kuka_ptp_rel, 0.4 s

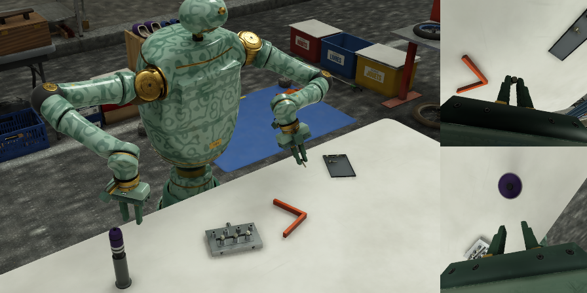R joints 36 105 -44 118 118 -83 -74, 327 -489 194, 0 0 -100, -90 -44 0, 32. L joints 69 39 -80 127 89 -126 103, 430 158 137, 36 13 -92, 34 90 26, 13. Torso joints 314. Base. Camera 1303 -1057 1132, -62 58 -54, 69 72 -1

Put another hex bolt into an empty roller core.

R: PTP_REL {A1 0.04, A2 0.07, A3 0.01, A4 0.03, A5 0.07, A6 0.00, A7 -0.02}
L: PTP_REL {A1 -2.14, A2 -5.45, A3 1.55, A4 -0.96, A5 -5.86, A6 6.04, A7 -35.52}
L: GRIP(0.4)
